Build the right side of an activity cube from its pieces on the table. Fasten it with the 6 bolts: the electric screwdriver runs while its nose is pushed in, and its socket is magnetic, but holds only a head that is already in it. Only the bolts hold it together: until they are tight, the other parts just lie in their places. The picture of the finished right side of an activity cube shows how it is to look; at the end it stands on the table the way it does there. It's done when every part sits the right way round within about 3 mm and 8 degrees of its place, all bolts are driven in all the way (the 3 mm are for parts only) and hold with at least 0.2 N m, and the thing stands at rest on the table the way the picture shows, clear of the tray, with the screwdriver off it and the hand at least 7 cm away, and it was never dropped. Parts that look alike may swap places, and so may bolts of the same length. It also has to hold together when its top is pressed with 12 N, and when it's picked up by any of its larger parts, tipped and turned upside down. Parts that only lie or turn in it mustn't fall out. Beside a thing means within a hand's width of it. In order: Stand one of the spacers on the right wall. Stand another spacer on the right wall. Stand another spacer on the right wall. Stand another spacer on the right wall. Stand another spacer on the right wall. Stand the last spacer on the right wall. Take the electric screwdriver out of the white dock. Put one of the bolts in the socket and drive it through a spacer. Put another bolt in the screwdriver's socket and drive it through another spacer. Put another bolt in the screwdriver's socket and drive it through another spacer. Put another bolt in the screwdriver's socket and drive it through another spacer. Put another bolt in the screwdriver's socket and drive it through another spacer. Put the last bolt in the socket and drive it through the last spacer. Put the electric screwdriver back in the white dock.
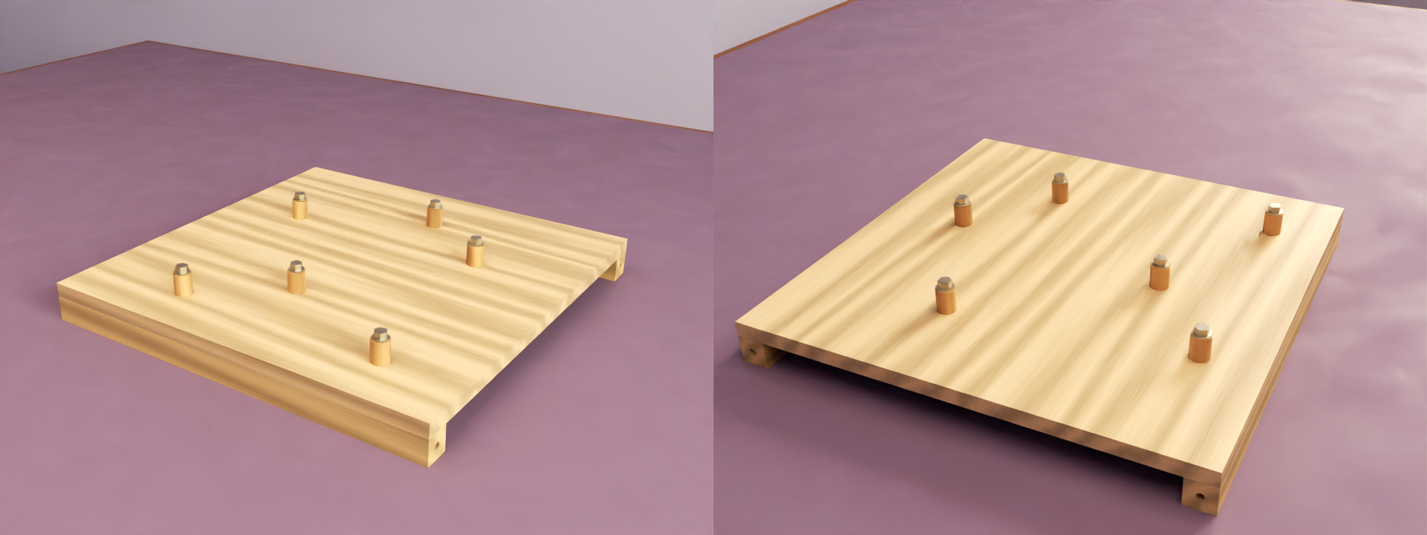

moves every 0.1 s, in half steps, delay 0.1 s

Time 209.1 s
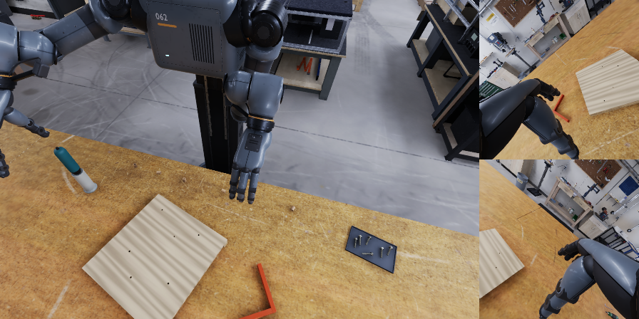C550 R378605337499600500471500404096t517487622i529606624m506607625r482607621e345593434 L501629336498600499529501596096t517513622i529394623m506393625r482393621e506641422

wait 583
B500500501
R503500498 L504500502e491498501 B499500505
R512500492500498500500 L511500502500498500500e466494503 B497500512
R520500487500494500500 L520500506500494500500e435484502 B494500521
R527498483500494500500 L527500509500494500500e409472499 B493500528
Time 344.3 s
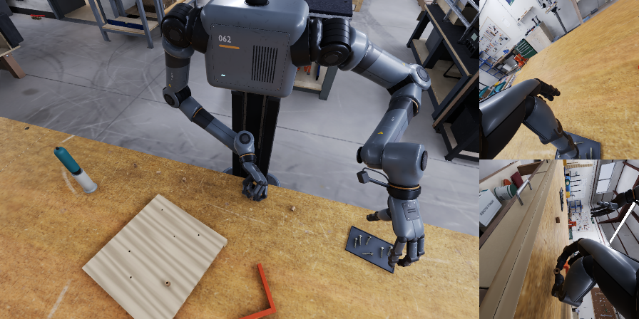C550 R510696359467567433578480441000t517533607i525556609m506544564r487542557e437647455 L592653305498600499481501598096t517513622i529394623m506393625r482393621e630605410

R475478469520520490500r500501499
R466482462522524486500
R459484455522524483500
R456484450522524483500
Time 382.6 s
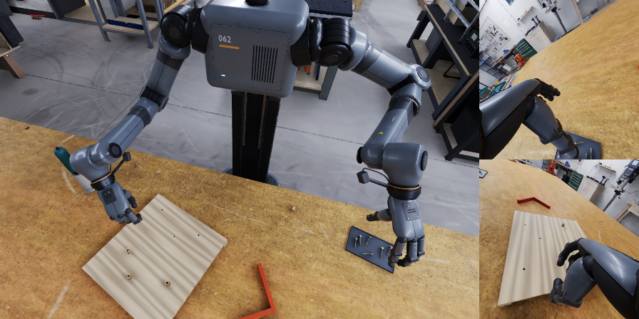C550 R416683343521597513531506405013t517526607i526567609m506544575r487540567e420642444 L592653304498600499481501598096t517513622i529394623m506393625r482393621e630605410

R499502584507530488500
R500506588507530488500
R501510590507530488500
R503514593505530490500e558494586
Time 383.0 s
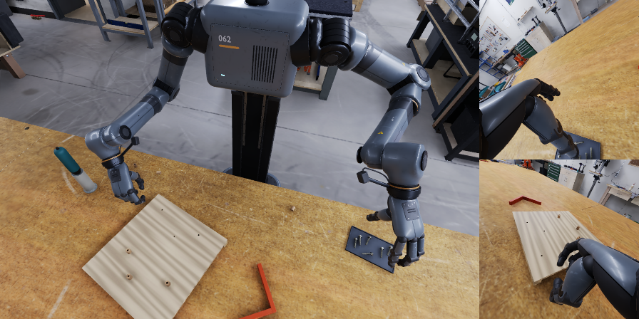C550 R416684362532594511508509401012t517526607i526566609m506544575r487540567e429642463 L592653305498600499481501598096t517513622i529394623m506393625r482393621e630605410

R504514595504530488500
R503518596502528489500
R502522594502526489500
R502528587502524489500
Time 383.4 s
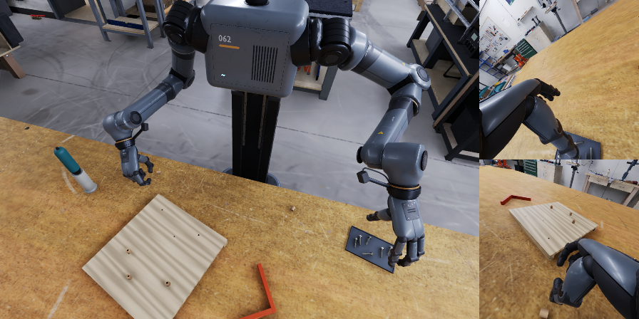C550 R417688383541591504487511401012t517526607i526566609m506544575r487540567e443638481 L592653305498600499481501598096t517513622i529394623m506393625r482393621e630605410

R502532577502520492500
R503532556501512494500
R503530531
R500520512
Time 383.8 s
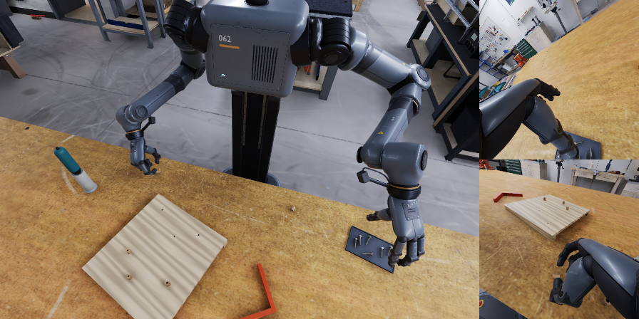C550 R418694395546589500478512403012t517526607i526566609m506544575r487540567e451634489 L592653305498600499481501598096t517513622i529394623m506393625r482393621e630605410

R499506503
hold
hold
hold
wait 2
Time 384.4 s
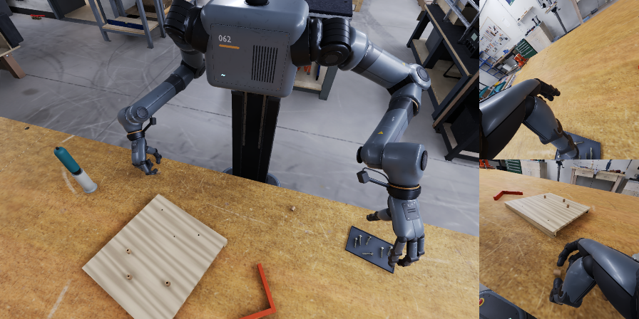C550 R418695395546589501478512403012t517526607i526566609m506544575r487540567e451634489 L592653305498600499481501598096t517513622i529394623m506393625r482393621e630605410

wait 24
R501504494e506506491
R504510488
R503514486
R501514490
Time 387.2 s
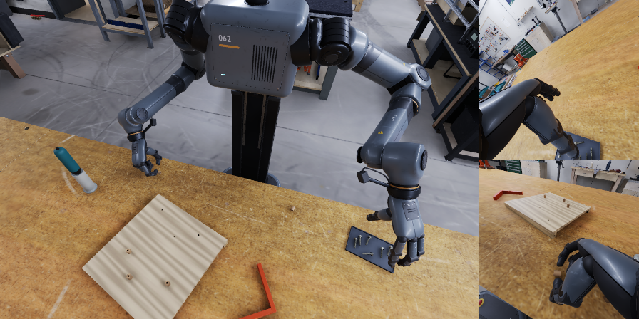C550 R419696394546589501478512403012t517526607i526566609m506544575r487540567e452636487 L592653305498600499481501598096t517513622i529394623m506393625r482393621e630605410

R500514493
R500514496
R501512497
R499512498
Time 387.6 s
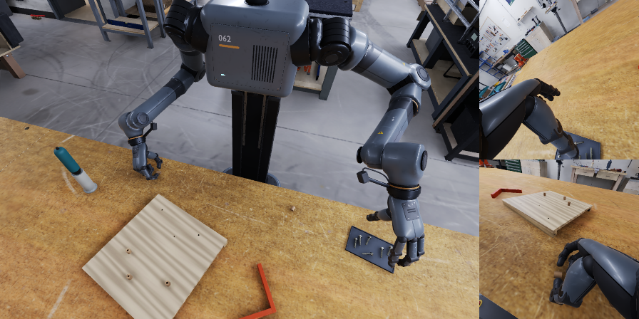C550 R419699392546589501478512403012t517526607i526566609m506544575r487540567e451637485 L592653305498600499481501598096t517513622i529394623m506393625r482393621e630605410

R497510499
R498506501
hold
hold
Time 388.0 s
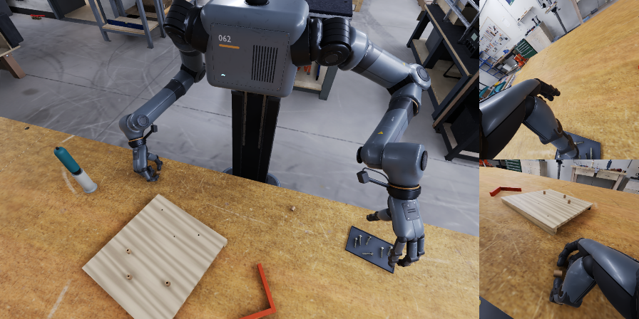C550 R418701392546589501478512403012t517526607i526566609m506544575r487540567e451637485 L592653305498600499481501598096t517513622i529394623m506393625r482393621e630605410

Rt500504500i500496500
Ri500495500
Rt500504500
hold
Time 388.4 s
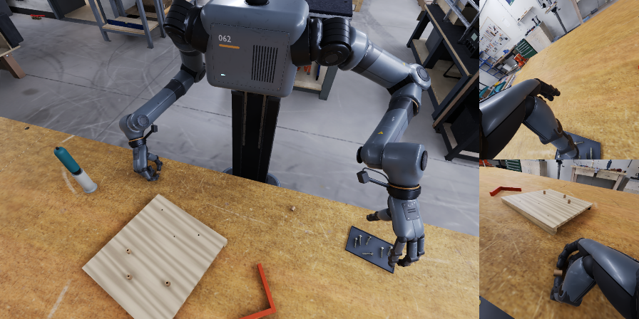C550 R418701392546589501478512403006t517530607i525562609m506544575r487540567e451637485 L592653305498600499481501598096t517513622i529394623m506393625r482393621e630605410

Rt500498500
Rt500500499i500497499m500500499r500500499
Rt500503499i499495498m500500497r500500497
Rt501505498i500494497
Ri500496499m500500497r500500497
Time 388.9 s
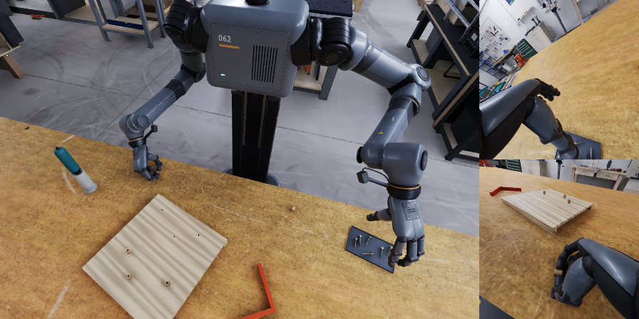C550 R418701392546589501478512403001t518532606i525557607m506544573r487540564e451637485 L592653305498600499481501598096t517513622i529394623m506393625r482393621e630605410

Rt501504499i500496499m500500497r500500497
Rt500503499m500500497r500500497
Rt500504499i500495498m500500497r500500497
Rt500505499m500500497r500500497
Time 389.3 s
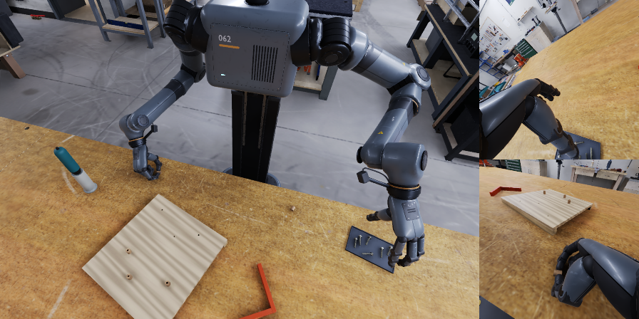C550 R418701392546589501478512403001t518533607i525556608m506544569r487540561e451637485 L592653305498600499481501598096t517513622i529394623m506393625r482393621e630605410

Rm500500497
Rt500506498i499495498m500500497r500501498
R500500500i500494498m500500497
R501490497m500501498r500501499
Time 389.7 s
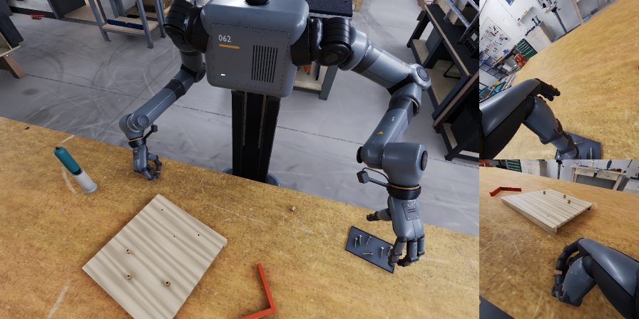C550 R418701392546589501478512403000t517533607i525556608m506544565r487541558e451637485 L592653305498600499481501598096t517513622i529394623m506393625r482393621e630605410

R498476494501500502500r500501499
R500470488500494507500m500501499r500501499
R502474482500484514500r500501499
R504478473499478520500i500494496
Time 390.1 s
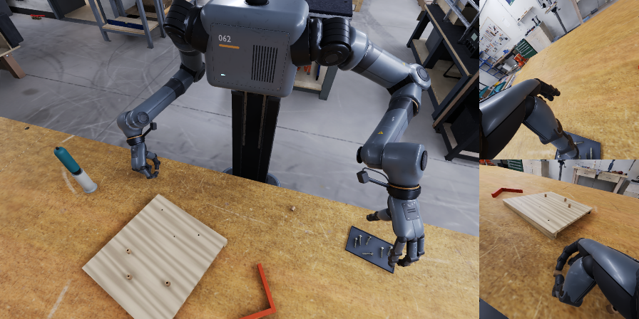C550 R418696390540591503483511402001t517533607i525556609m506545563r486542557e449636485 L592653305498600499481501598096t517513622i529394623m506393625r482393621e630605410

R507482470495474522500
R506482465494474523500
R505482463495474525500
R507484460494472523500t502505498
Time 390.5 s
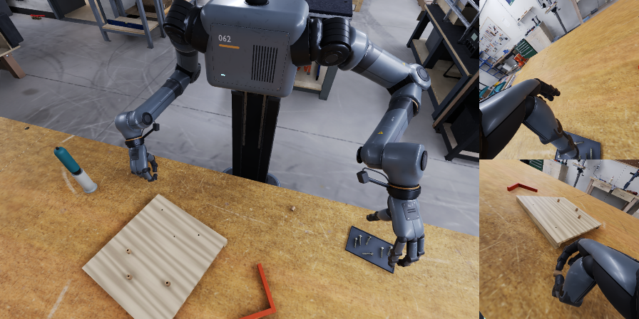C550 R419692383523597506500506400001t517533607i525556609m506545563r486543556e444637483 L592653305498600499481501598096t517513622i529394623m506393625r482393621e630605410

R509484456491472523500
R509484451491474523500
R508482447489474524500
R510484446488474522500
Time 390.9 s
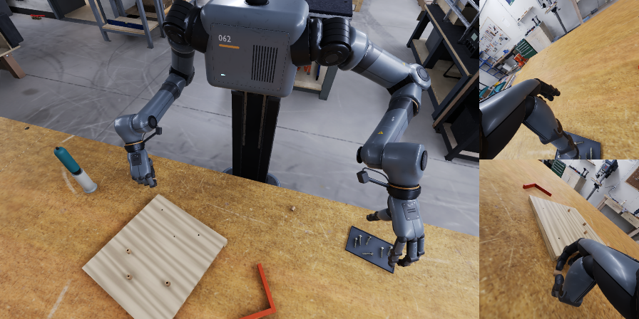C550 R420689372504600502520501402001t517533607i525556609m506545563r486543556e438639478 L592653305498600499481501598096t517513622i529394623m506393625r482393621e630605410

R512486449487474520500
R514486448484474520500e482510471
R514486448484474520500
R514488448484472520500
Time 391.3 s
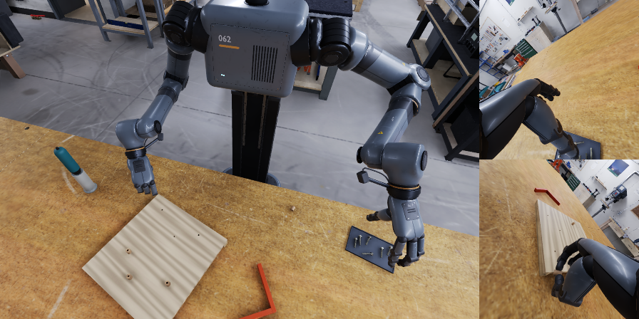C550 R422686360489599491540496408001t517533607i525556609m506545563r486543556e433641472 L592653305498600499481501598096t517513622i529394623m506393625r482393621e630605410

R513490446483472518500
R514492448482474516500
R515490450482474516500
R521488451479474516500
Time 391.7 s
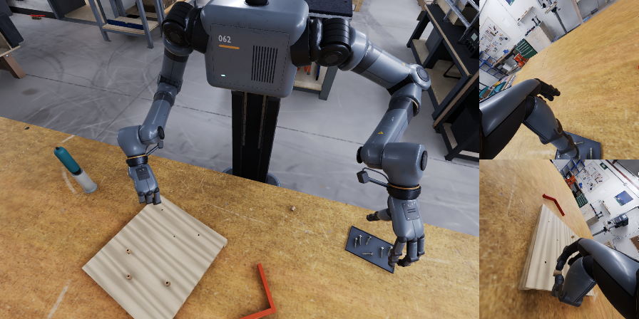C550 R425684348480595475558492419001t518533607i525556609m506545563r486543556e428641465 L592653305498600499481501598096t517513622i529394623m506393625r482393621e630605410

R522490450478474514500
R523492451477474512500e485502474
R523492454479472511500
R524494460479472511500
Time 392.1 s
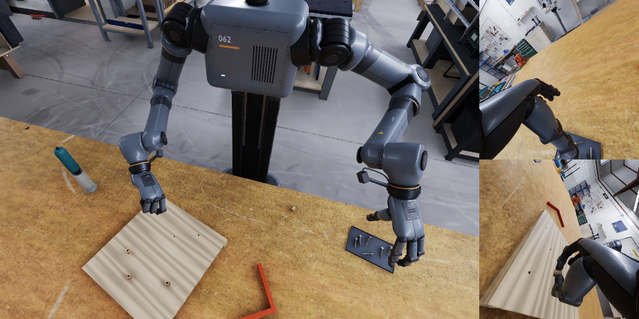C550 R430681337477587456575487435001t518533607i525556609m506545563r486543556e423641460 L592653305498600499481501598096t517513622i529394623m506393625r482393621e630605410

R527496464476474511500
R530498469477474508500
R533496469476472506500
R534498471474472505500
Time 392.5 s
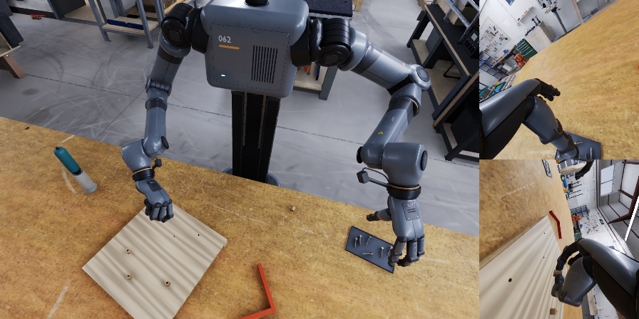C550 R436680328482576437587482454001t518533607i525556609m506545563r486543556e417639456 L592653305498600499481501598096t517513622i529394623m506393625r482393621e630605410

R535500473476474504500e469484475
R532504477476474504500
R530510480478476502500t501505499
R525518486484484501500
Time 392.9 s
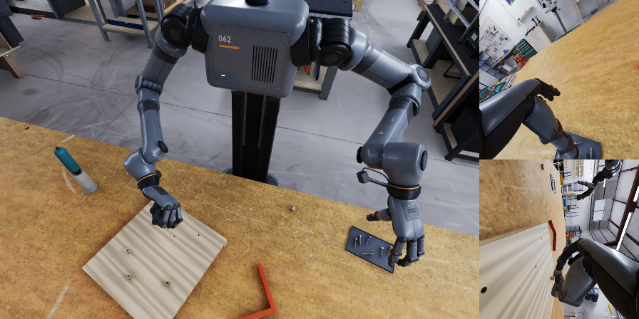C550 R444681322494563423594479475001t518533607i525556609m506545563r486543556e410635450 L592653305498600499481501598096t517513622i529394623m506393625r482393621e630605410

R518522491493490500500
R512516497
hold
R501500502500500500500
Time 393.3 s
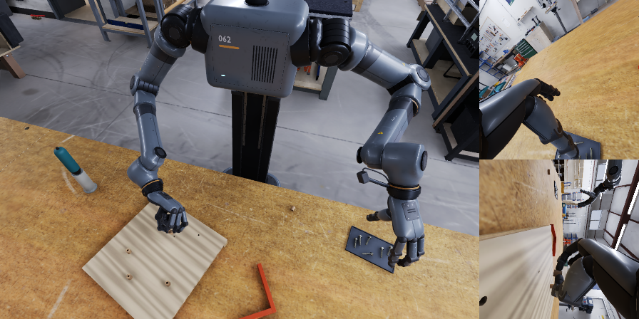C550 R447684321497560420595478480001t518533608i525556609m506545563r486543556e409634447 L592653304498600499481501598096t517513622i529394623m506393625r482393621e630605410

hold
hold
hold
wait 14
R502508499
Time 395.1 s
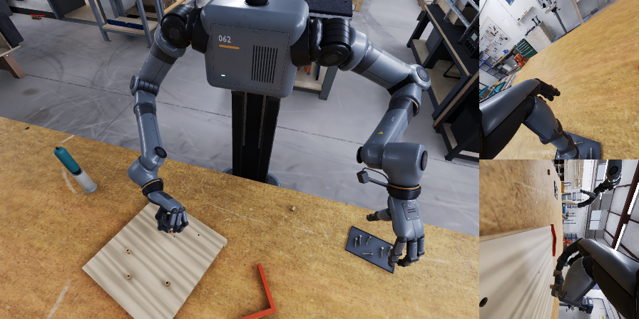C550 R447684321497560420595478480001t518533608i525556609m506545563r486543556e409634447 L592653305498600499481501598096t517513622i529394623m506393625r482393621e630605410

R502516499
R502520499
R500518500
R500516500
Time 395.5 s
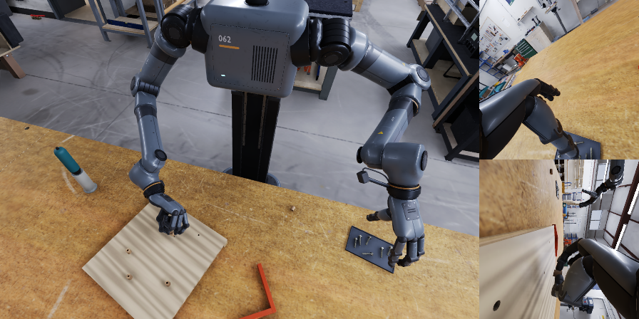C550 R447687321497560420595478480001t518533608i525556609m506545563r486543556e410635446 L592653305498600499481501598096t517513622i529394623m506393625r482393621e630605410

R500514500
R500512500
R498510501
R499508503
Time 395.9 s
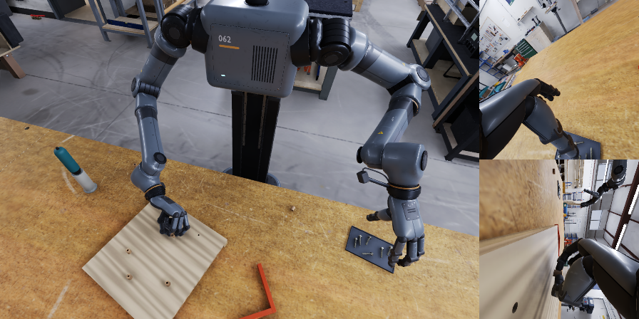C550 R447690321497560420595478480001t518533608i525556609m506545563r486543556e411636446 L592653305498600499481501598096t517513622i529394623m506393625r482393621e630605410

R501504502
hold
R500500500t501504499i500495497
Rt500501500i500498499
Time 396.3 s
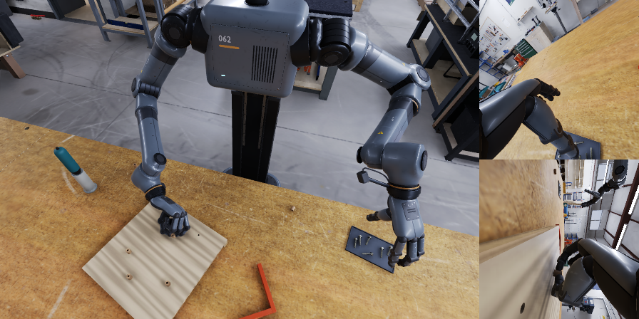C550 R447691321497560420595478480001t518533608i525556609m506545563r486543556e411636446 L592653305498600499481501598096t517513622i529394623m506393625r482393621e630605410

Rt500499500i500501500
Rt500499500
Rt500498500i500502500
Rt500497500i500503500
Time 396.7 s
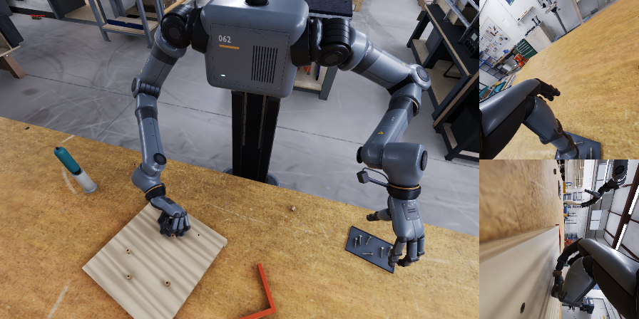C550 R447691321497560420595478480003t517532608i525557609m506545563r486543556e411636446 L592653305498600499481501598096t517513622i529394623m506393625r482393621e630605410

Rt500498500i500503500m500500501r500500501
Rt500501500i500503500m500499505r500499505
Rt500500499i500503500m500498507
Rt500495500i501507500m500499508r500499505
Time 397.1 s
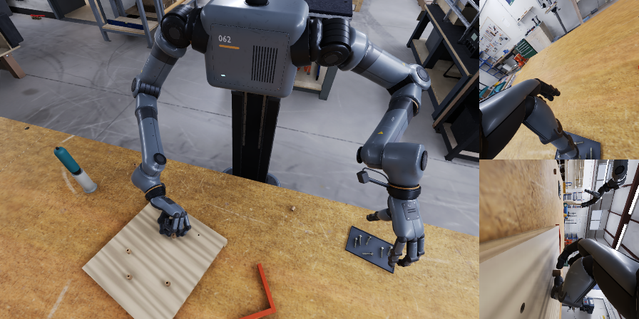C550 R447691321497560420595478480005t517531608i525561609m506544568r487542560e411636446 L592653305498600499481501598096t517513622i529394623m506393625r482393621e630605410

Rm500500506r500499505
Rr500499505
Rt500499500m500500502
hold
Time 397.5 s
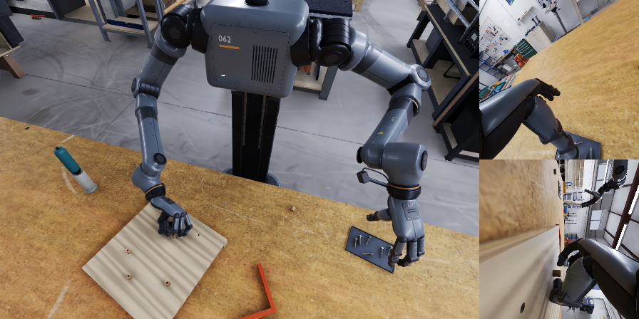C550 R447691321497560420595478480013t517526608i526567609m506544575r487541566e411636446 L592653305498600499481501598096t517513622i529394623m506393625r482393621e630605410

Rm500500501
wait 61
R500496500
R498478501
R496464505503502501500
R494464509512508500500
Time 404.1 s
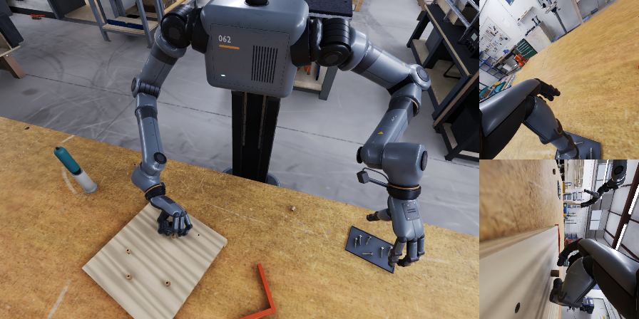C550 R447688321497560420595478479013t517526608i526567609m506544575r487541566e410635447 L592653304498600499481501598096t517513622i529394623m506393625r482393621e630605410

R493470514518514498500
R488478518522520498500
R485488521526522495500
R482492524527522494500
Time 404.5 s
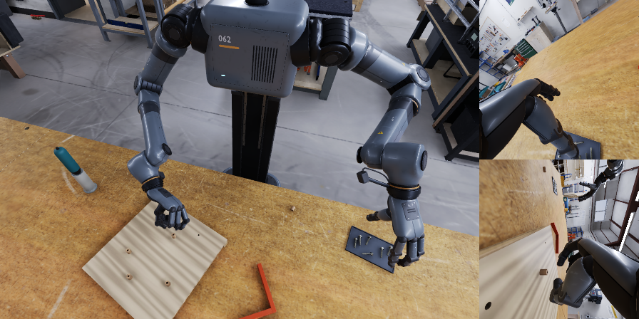C550 R444682325489571431592481466013t517526608i526567609m506544575r487541566e415638452 L592653305498600499481501598096t517513622i529394623m506393625r482393621e630605410

R476494525527522494500
R474496529524524494500
R475496535526524493500
R473494539525522491500e515504519
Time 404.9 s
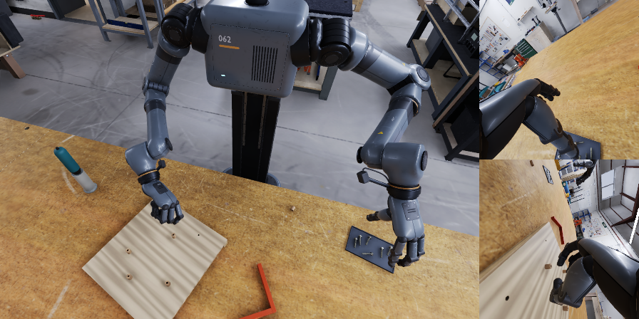C550 R439682332483584449584485447013t517526608i526567609m506544575r487541566e419640456 L592653304498600499481501598096t517513622i529394623m506393625r482393621e630605410

R471494543524522489500
R469498544526522488500
R467502545526522488500
R464502547525522486500
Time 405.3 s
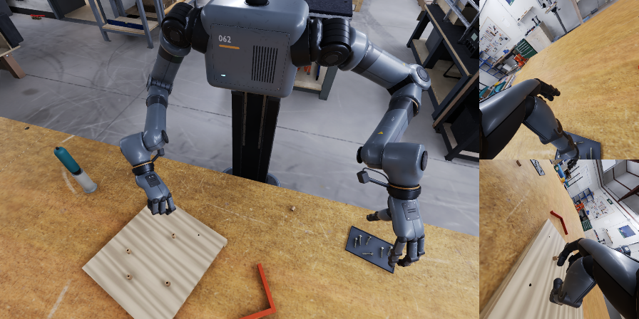C550 R432681342484593469572490432013t517526608i526567609m506544575r487541566e420639460 L592653305498600499481501598096t517513622i529394623m506393625r482393621e630605410

R461502549523522485500
R459500550522520486500
R460500552521520484500
R461500554521522481500e503490527
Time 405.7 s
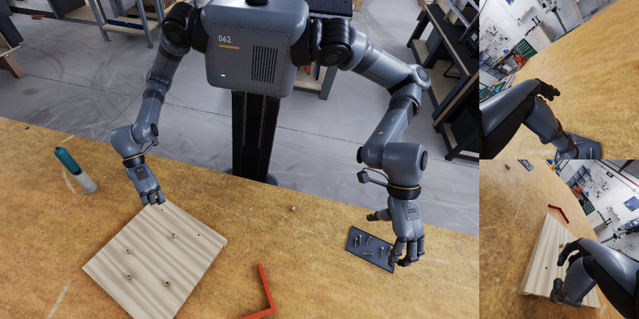C550 R424682354491599487560495420013t517526608i526567609m506544575r487541566e419636467 L592653305498600499481501598096t517513622i529394623m506393625r482393621e630605410

R458502556521522481500
R455502560521522481500
R454504565519522481500
R451508568519522481500
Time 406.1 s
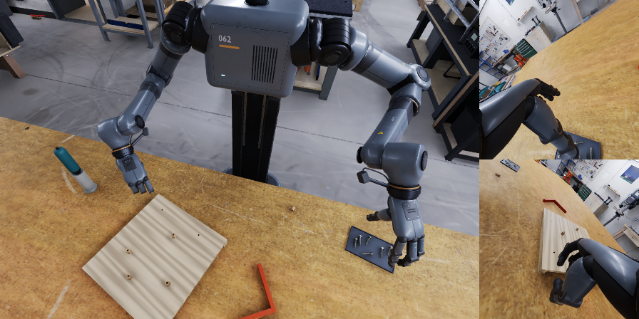C550 R416682367504600503545501411013t517526608i526567609m506544575r487541566e419633474 L592653305498600499481501598096t517513622i529394623m506393625r482393621e630605410

R449514571517522479500
R447516573516522477500
R446518575516522477500
R447520577515520479500
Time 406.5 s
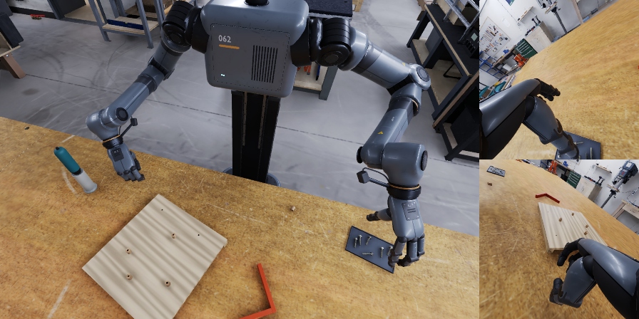C550 R405685384522597513530506405013t517526608i526567609m506544575r487541566e420629481 L592653305498600499481501598096t517513622i529394623m506393625r482393621e630605410

R447522577514520477500
R449526571512518478500
R454530558508516483500
R471534540506510491500
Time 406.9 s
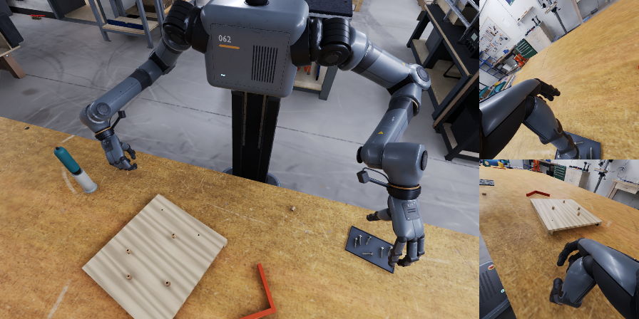C550 R395690400540590517517511402013t517526608i526567609m506544575r487541566e421627484 L592653305498600499481501598096t517513622i529394623m506393625r482393621e630605410

R486530523503502498500
R494518509
hold
hold
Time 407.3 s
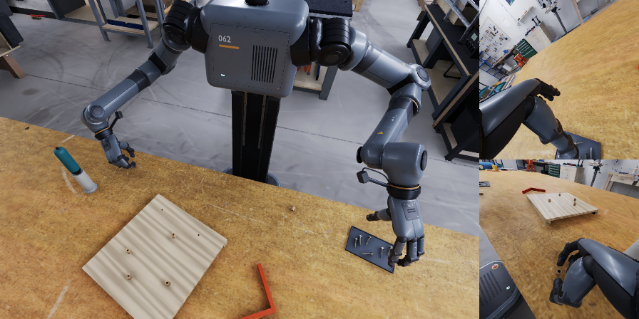C550 R392695404542589517515512402013t517526608i526567609m506544575r487541566e421627483 L592653305498600499481501598096t517513622i529394623m506393625r482393621e630605410

hold
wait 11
R502500499
R504506495
R506512491
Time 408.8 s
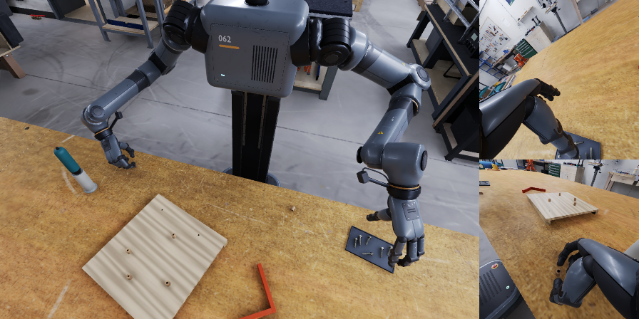C550 R392695404542589518515512402013t517526608i526567609m506544575r487541566e421628483 L592653305498600499481501598096t517513622i529394623m506393625r482393621e630605410

R505516490
R505516492
R502514496
R499512498
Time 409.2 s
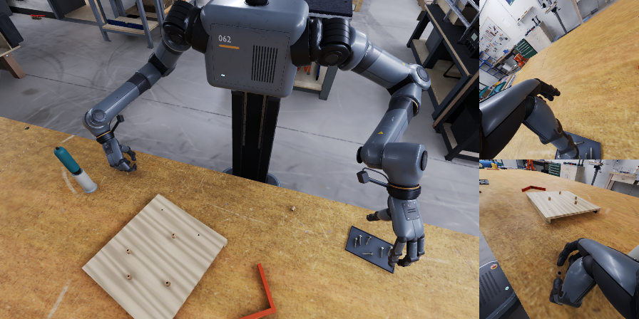C550 R393698402542589518515512402013t517526608i526567609m506544575r487541566e421629481 L592653305498600499481501598096t517513622i529394623m506393625r482393621e630605410

R499512498
R499512498
R502508499
R502506499
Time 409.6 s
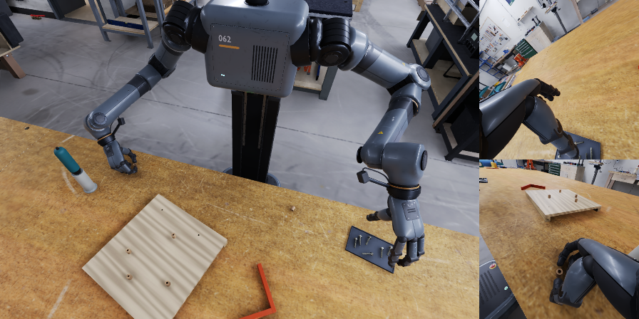C550 R393701402542589518515512402013t517526608i526567609m506544575r487541566e421630480 L592653305498600499481501598096t517513622i529394623m506393625r482393621e630605410

hold
hold
Rt500502500i500498500
Rt500505500i500495500
hold
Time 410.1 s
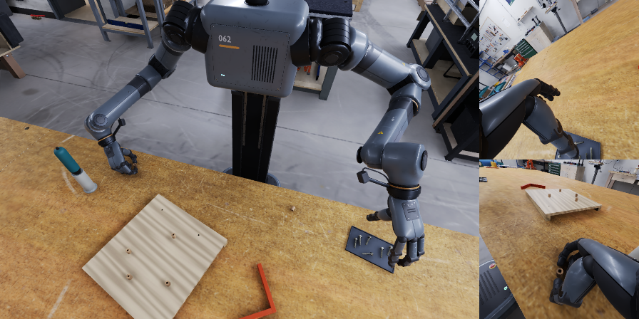C550 R393701401542589517515512402011t517527608i526566609m506544575r487541566e421630480 L592653305498600499481501598096t517513622i529394623m506393625r482393621e630605410

Ri500497500
hold
Rt500497500
Rt500500499i500497499m500500499r500500499
Rt501503498i500495498m500500497r500500497
Rt501505498i500494498
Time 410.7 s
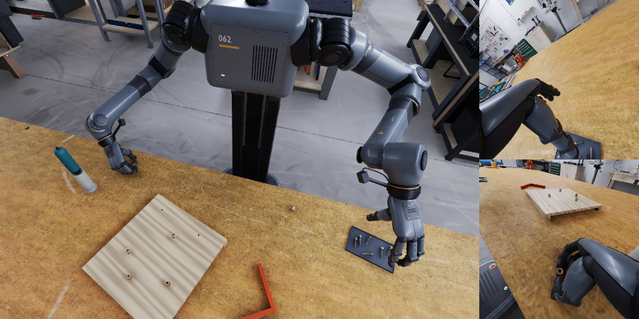C550 R393701401542589517515512402005t517530607i525560608m506544574r487541566e421630480 L592653305498600499481501598096t517513622i529394623m506393625r482393621e630605410

Rt501505499m500500497r500500497
Rt499498501i500502501m500500503r500500503
Rt499500500i500500501m500500502r500500502
Rt500503499i500497499m500500499r500500499
